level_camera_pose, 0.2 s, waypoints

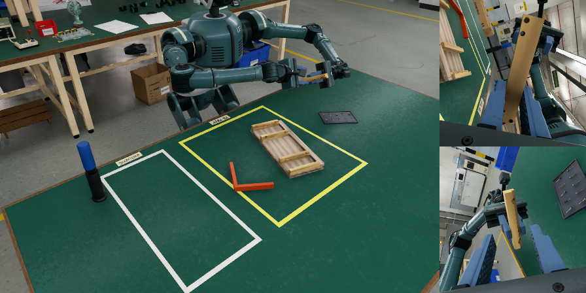R 325 552 1195, 75 34 57, 11 79 -61, 44. L 380 605 1281, -78 -9 -61, -24 -87 43, 18. Base. Camera 1535, -1 60 80, 100 1 0
R581638549575534557511579439044 L595651570422491439476413543018 B500500500

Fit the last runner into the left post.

R581638549574534557511579439044 L588650567424476440483418555000
